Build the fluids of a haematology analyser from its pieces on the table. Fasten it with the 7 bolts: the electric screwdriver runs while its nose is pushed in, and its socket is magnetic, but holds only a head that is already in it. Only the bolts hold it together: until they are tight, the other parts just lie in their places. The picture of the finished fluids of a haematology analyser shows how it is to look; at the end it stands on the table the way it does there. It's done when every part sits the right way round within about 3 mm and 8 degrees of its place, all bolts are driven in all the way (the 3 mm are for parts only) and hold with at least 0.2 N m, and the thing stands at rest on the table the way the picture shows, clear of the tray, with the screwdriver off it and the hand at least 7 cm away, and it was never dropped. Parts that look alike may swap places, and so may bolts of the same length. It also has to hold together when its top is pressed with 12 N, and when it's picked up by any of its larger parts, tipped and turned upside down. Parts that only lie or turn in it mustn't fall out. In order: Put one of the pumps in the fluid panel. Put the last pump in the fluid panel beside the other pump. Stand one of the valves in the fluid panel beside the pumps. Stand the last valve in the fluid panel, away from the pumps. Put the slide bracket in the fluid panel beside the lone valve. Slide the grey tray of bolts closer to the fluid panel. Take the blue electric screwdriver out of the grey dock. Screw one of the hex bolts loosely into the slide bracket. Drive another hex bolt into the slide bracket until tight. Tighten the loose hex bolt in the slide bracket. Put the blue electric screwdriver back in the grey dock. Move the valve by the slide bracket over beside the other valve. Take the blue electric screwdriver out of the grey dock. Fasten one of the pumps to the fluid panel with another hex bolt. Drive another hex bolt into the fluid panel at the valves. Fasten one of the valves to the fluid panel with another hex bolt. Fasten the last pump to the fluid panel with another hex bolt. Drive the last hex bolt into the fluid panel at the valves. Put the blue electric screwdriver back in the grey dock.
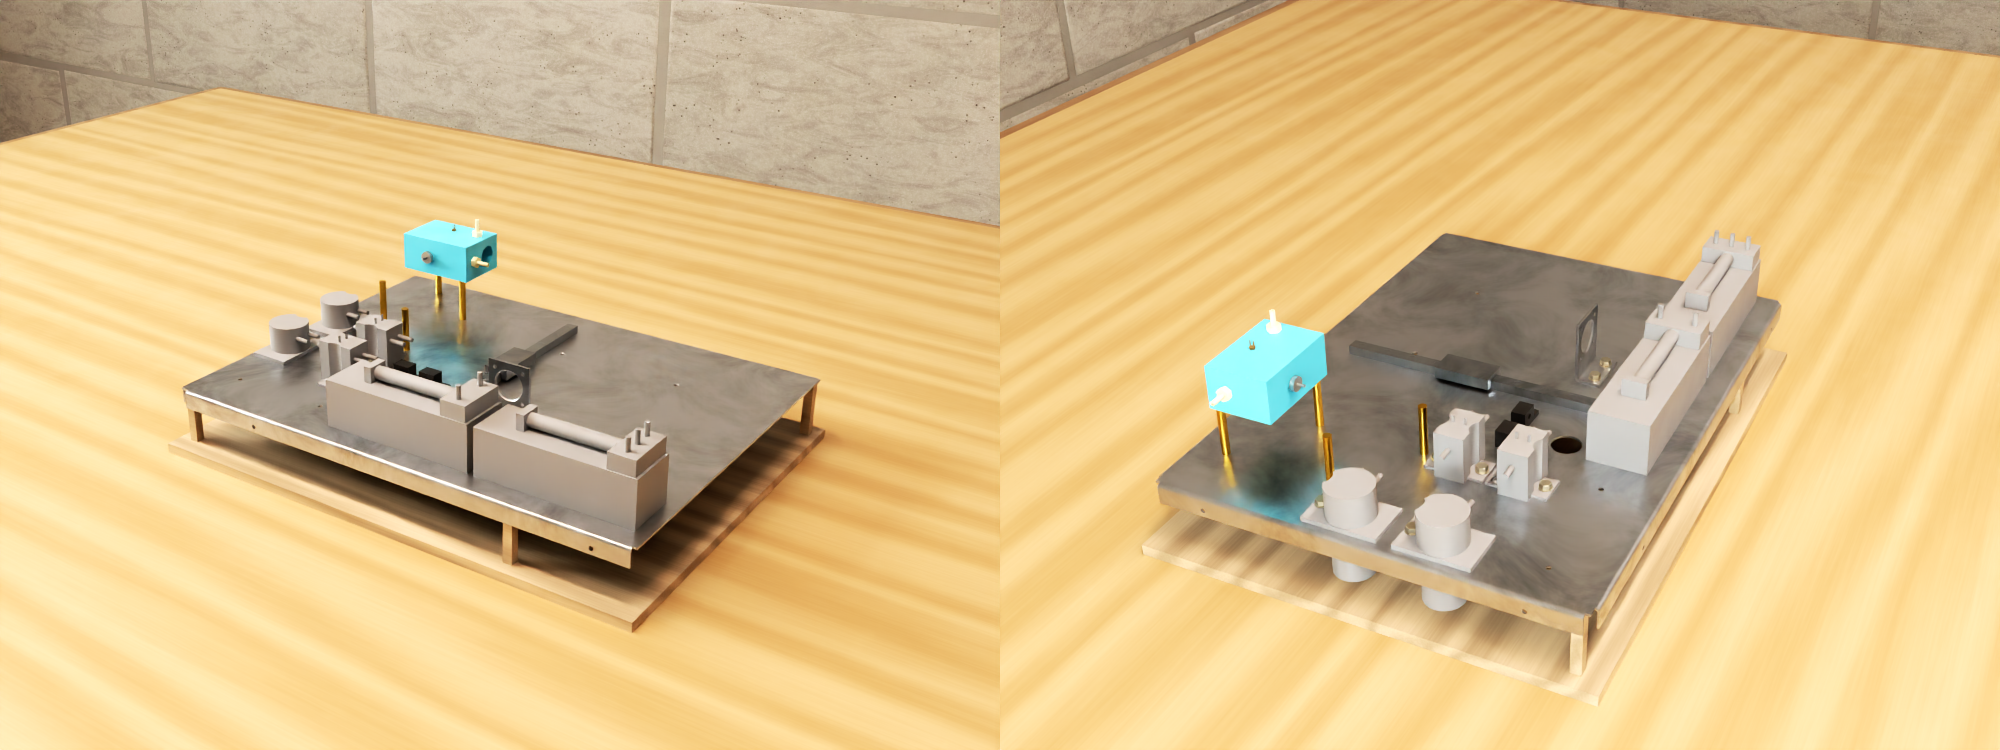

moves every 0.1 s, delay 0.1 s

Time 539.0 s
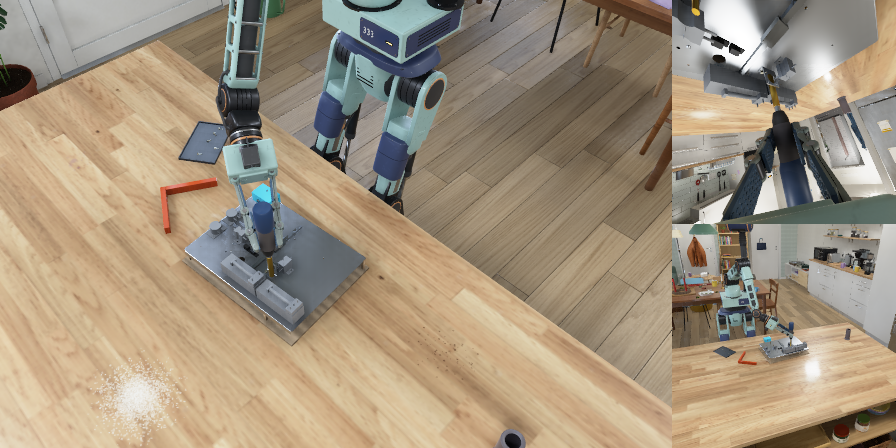C548 R467711422523548415597499525029e472600518

hold
hold
hold
R500505500
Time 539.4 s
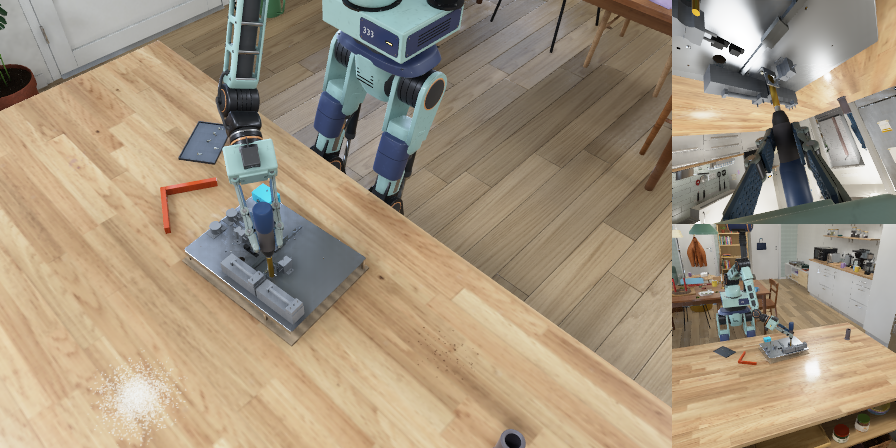C548 R467711423523548415597499525029e472600518

hold
R500505501
hold
hold
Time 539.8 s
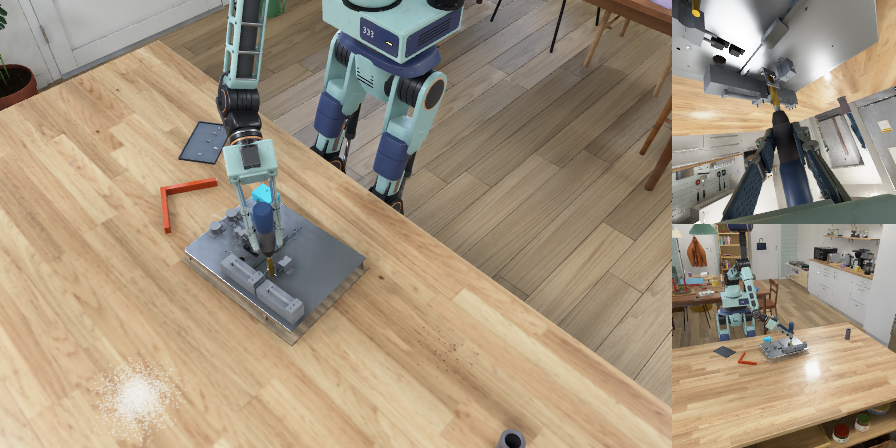C548 R467711423523548415597499525029e472600518

R500505500
hold
hold
hold
